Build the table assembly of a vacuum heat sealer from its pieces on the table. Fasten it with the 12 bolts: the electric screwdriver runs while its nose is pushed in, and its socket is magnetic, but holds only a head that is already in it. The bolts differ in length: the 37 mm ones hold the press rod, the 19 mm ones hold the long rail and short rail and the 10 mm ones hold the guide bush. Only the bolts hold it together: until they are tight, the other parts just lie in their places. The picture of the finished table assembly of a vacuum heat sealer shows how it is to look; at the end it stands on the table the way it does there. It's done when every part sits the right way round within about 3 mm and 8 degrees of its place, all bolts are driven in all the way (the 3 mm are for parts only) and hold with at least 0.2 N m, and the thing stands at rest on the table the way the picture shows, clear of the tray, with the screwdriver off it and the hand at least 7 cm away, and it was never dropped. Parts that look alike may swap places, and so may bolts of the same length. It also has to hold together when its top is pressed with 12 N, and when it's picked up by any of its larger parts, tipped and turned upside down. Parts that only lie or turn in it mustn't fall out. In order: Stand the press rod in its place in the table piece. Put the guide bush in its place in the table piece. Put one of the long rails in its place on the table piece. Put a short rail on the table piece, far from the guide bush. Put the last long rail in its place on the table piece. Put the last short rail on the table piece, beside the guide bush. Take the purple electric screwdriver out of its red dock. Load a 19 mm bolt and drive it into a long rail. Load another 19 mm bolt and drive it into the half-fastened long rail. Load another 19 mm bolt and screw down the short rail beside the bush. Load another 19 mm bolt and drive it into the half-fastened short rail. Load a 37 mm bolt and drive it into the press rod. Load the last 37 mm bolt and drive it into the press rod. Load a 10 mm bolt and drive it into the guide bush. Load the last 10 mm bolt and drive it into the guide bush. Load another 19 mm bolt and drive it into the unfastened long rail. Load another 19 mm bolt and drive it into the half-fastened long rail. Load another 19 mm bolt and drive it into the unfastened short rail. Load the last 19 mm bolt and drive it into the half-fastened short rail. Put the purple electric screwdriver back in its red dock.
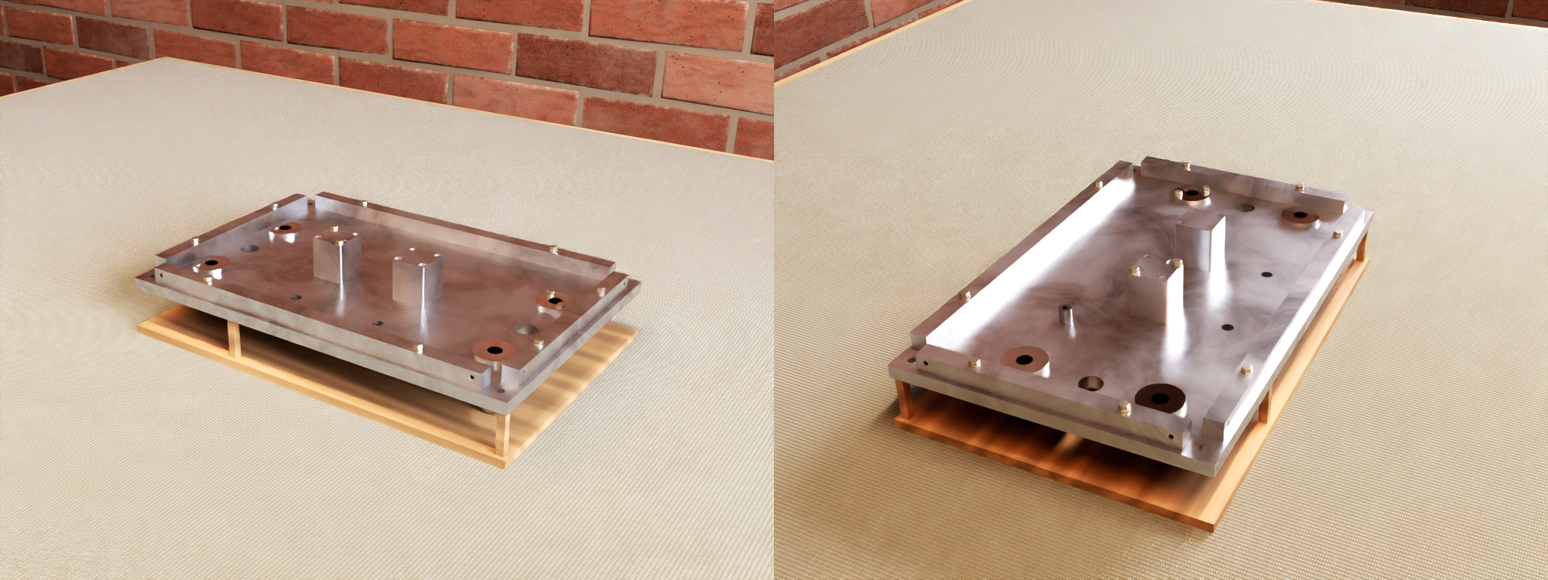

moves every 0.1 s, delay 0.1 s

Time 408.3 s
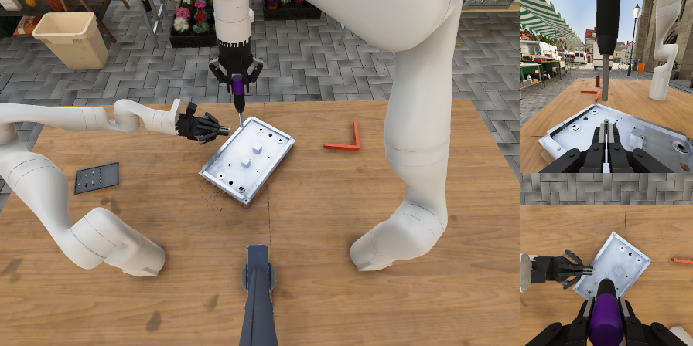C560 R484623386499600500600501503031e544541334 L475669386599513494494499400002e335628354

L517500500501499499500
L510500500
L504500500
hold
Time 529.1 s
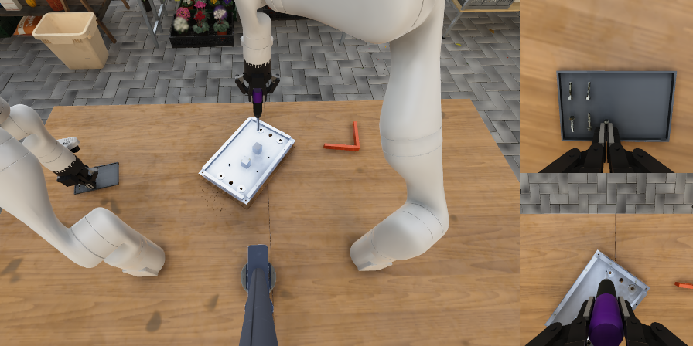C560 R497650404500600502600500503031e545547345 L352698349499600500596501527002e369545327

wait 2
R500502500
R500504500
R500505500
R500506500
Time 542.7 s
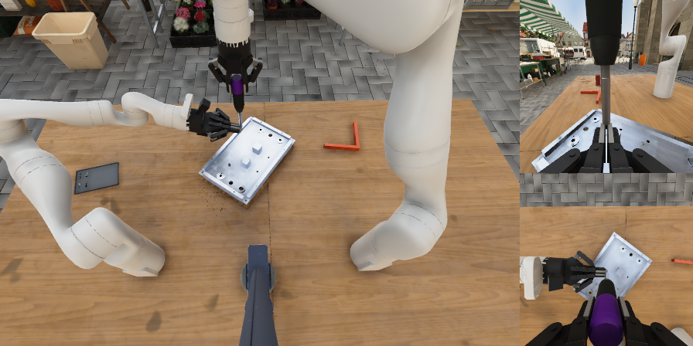C560 R484623386499600501600501503031e544541332 L480665386598521495494500400001e336625355

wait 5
L500499500500500500514
L500499500500500500509
hold
hold
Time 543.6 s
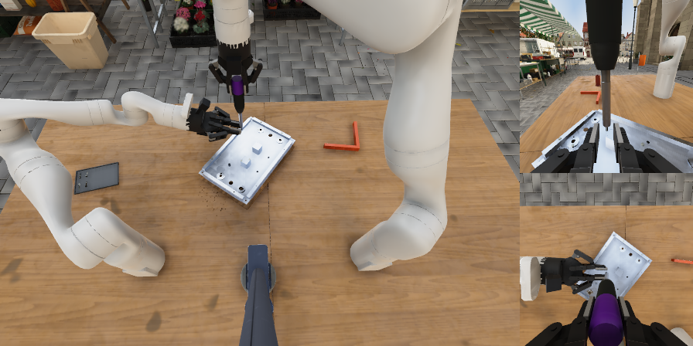C560 R484624386499600501600501503031e543541332 L480665386598521495494500400015e336624355

hold
L499501500
L496500500
L488499501
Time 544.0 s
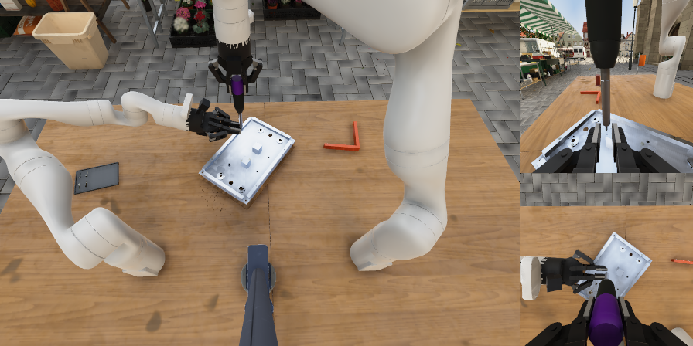C560 R484623386499600501600501503031e543541332 L480665386598521495494500400015e335625355

L479498502498499500500
R501500501 L471498501494498502500
R503502503 L466498499489498504494
R509507509 L465500498482496507500
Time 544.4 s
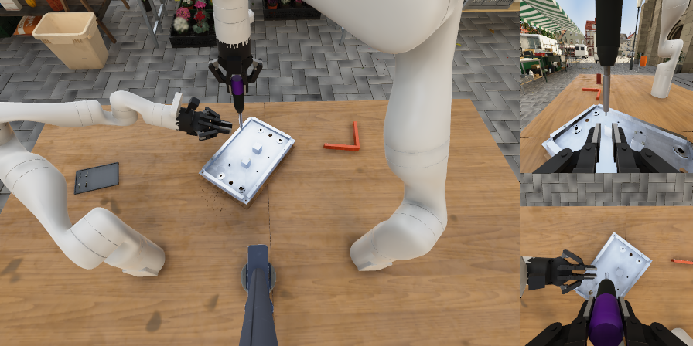C560 R484624386499600501600501503031e544541332 L469664386597524495497492400014e330619347

R515513516 L467504497475493509500
R522519524 L470506496471491510500
R526523528 L471506495469490511500
R529526529 L472506495469489511500
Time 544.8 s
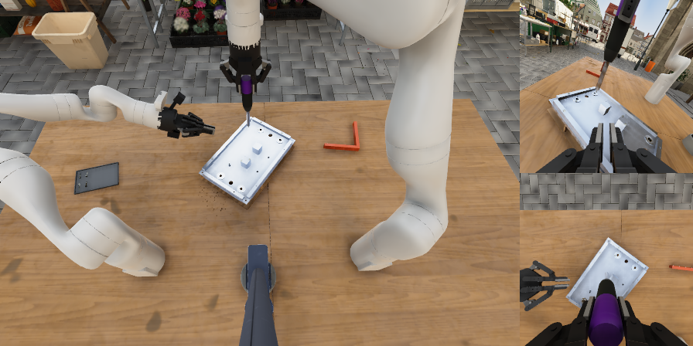C560 R493632395499600501600501503031e546542337 L455666384594535495513454412008e331599341

R527527527501500500500 L471505496469487511500
R521525521 L470505495469486511500
R515522514 L471505494470485511500
R507517508 L472506494471485511500
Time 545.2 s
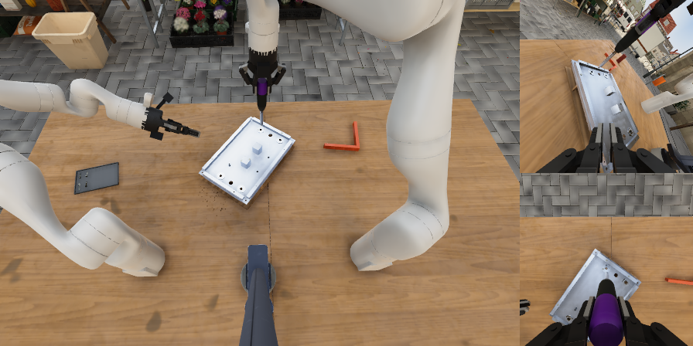C560 R502643404499600502600501503031e549544342 L443668381588547496538425446008e338580336

R503513503 L472506494472484511500
R500508500 L471506496472483512500
R500504499 L471506495473482511500
L472506495474481511500
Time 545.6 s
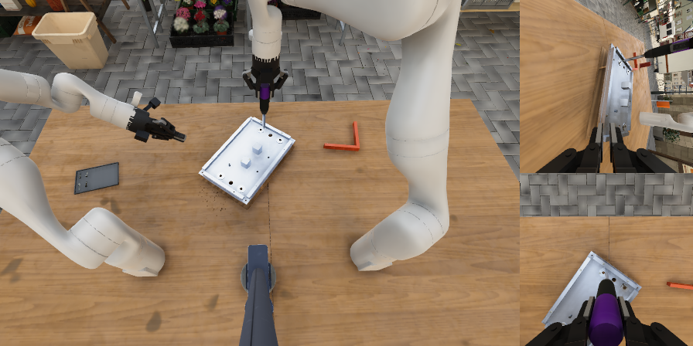C560 R503647405499600502600501503031e548545343 L430671379581559496558419492008e348565334

L472506494475480511500
L473505494476480511500
L472505493477480510500
L473505495478479510500
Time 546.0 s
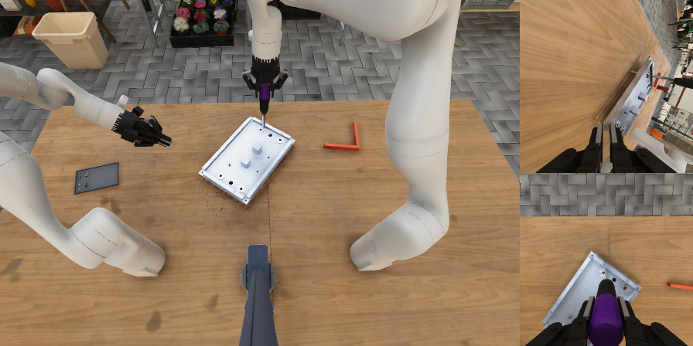C560 R502647405499600502600501503031e548545343 L419673376573568496564434538008e357555332

L472505496478478510500
L474504496479478510500
L474505495480478510500
L474504495481477510500
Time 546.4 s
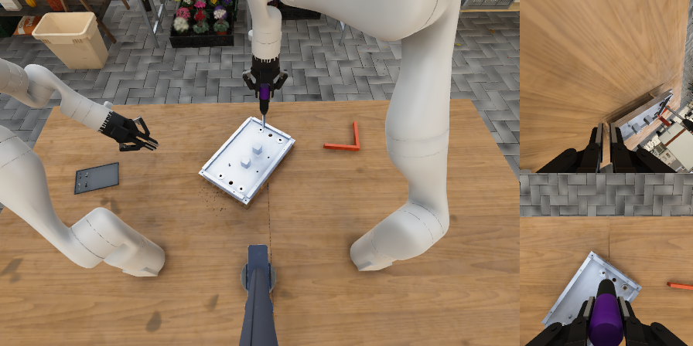C560 R502647405499600502600501503031e548545343 L407675374564577497553459575008e366550332

L473505495482477510500
L473504495483476510500
L474505495483475510500
L474504495484475510500
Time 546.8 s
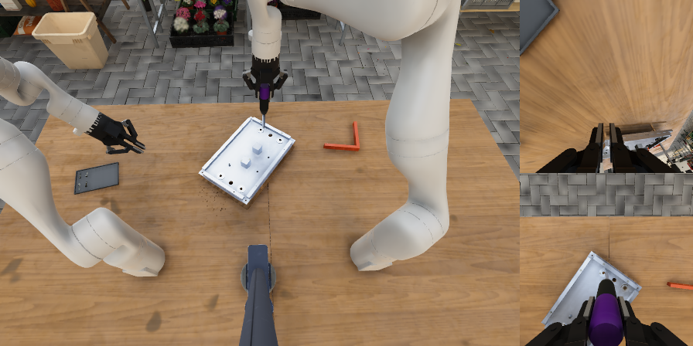C560 R502647405499600502600501503031e548545343 L396676372554584497525487596008e373546333

L474505495485475509500
L473504495486474509500
L473506496487474509500
L473506496488473510500
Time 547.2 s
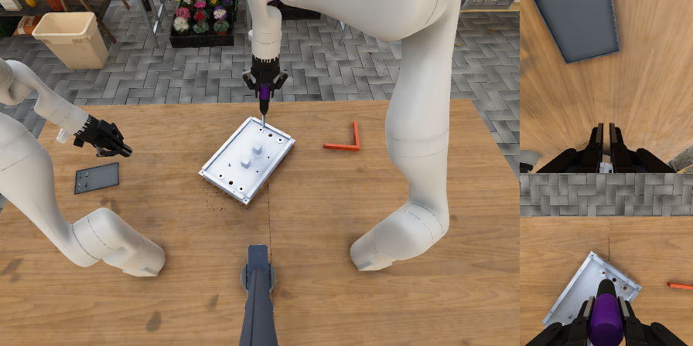C560 R502647405499600502600501503031e548545343 L385678370544590498487509599008e378544334

L473506496488472510500
L473505496489472509500
L473505496489472509500
L473505495490471509500
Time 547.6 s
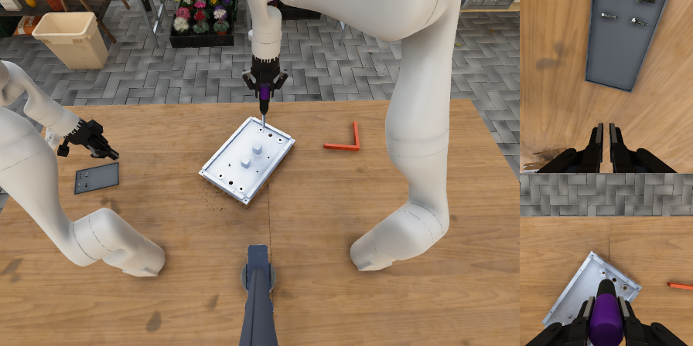C560 R502647405499600502600501503031e548545343 L373681368532595498446520582008e383544337

L473505495491471509500
L473506494492470509500
L473506495493470510500
L473505494494469510500
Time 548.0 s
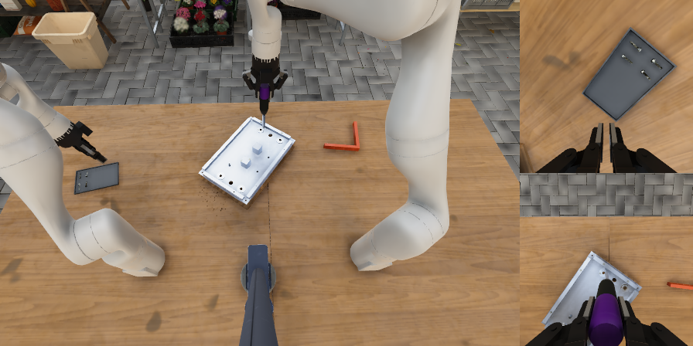C560 R502647405499600502600501503031e548545343 L361683366520598499414519548008e387544340

L472504495496468510500
L471505494497468510500
L471506494497468509500e505505509
L476509495498472508500
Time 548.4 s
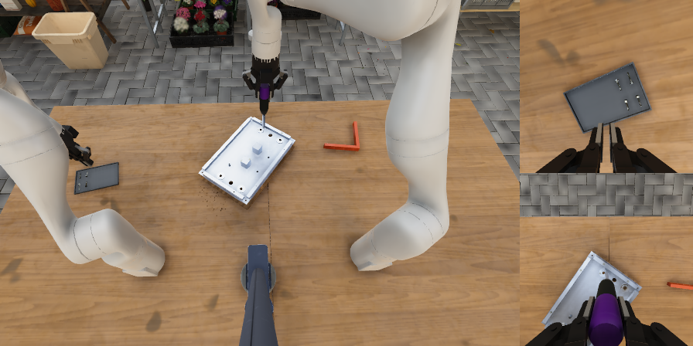C560 R502647405499600502600501503031e548545343 L349685364507600500400507502008e391546344

L480512497499478506500
L488515498500486504500
L493517499500492503500
L498514499
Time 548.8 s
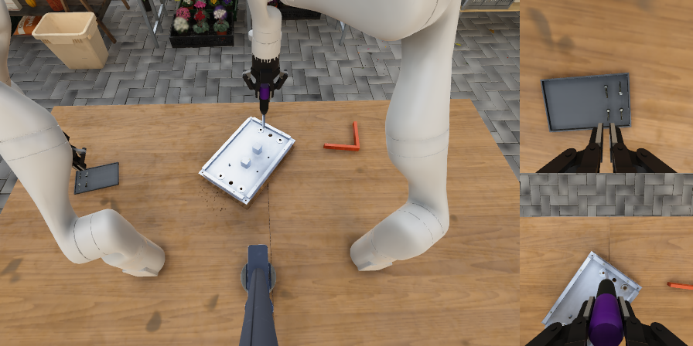C560 R502647405499600502600501503031e548545343 L343691363501600500402501479008e390550349

L499510499
hold
L501501500500500500500
hold
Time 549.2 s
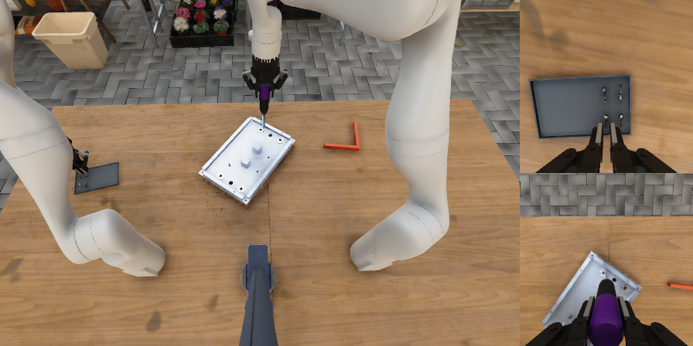C560 R502647405499600502600501503031e548545343 L343694362500600500402500478008e388551350

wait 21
R500500500
R500501499
R500502499
R500502500
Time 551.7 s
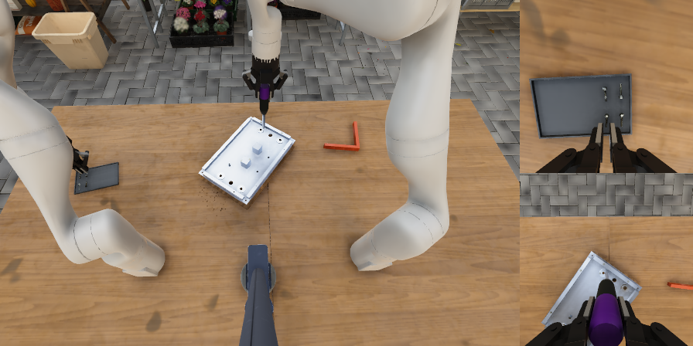C560 R502647405499600502600501503031e548545343 L343694363500600500402500478008e389551350

R500501500
R501502500
R501503500
R501504500
R500499500
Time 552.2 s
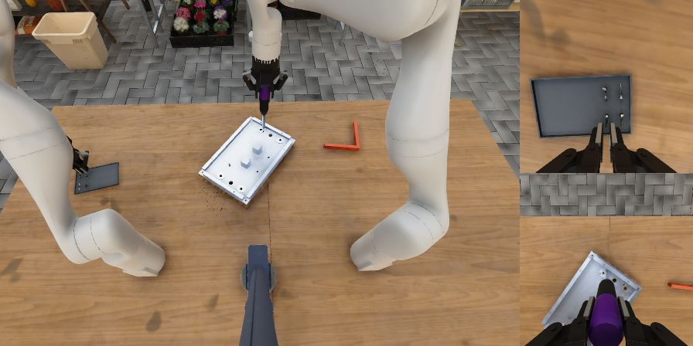C560 R502648405499600502600501503031e549545343 L343694363500600500402500478008e389551350

hold
hold
R500499500
hold
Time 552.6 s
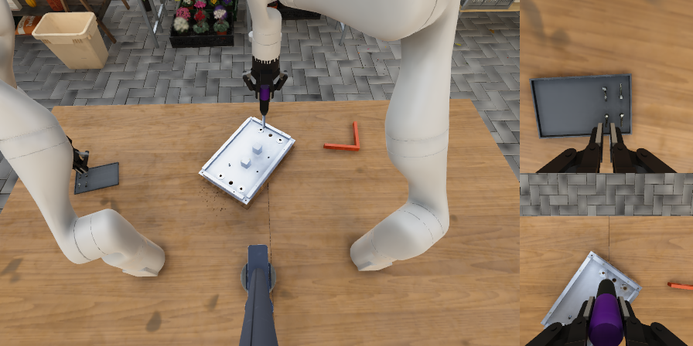C560 R503648405499600502600501503031e548545343 L343694363500600500402500478008e389551350

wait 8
R501497499
hold
R500499500
R500502500
